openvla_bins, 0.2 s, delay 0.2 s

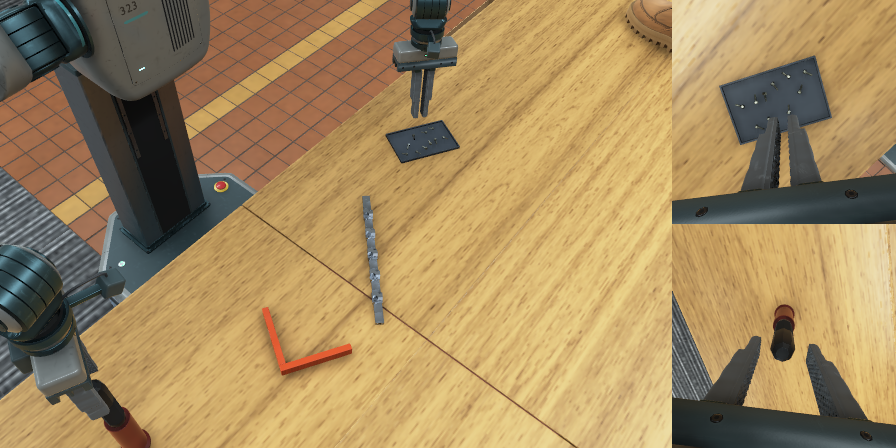R -328 221 821, -2 61 80, 44 72 -54, 55. L 190 -258 1392, 1 72 69, -98 14 -13, 10. Base. Camera 1020, 0 -61 -79

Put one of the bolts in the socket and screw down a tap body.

127 139 142 128 123 122 101 127 136 135 121 131 130 26 128 128 128
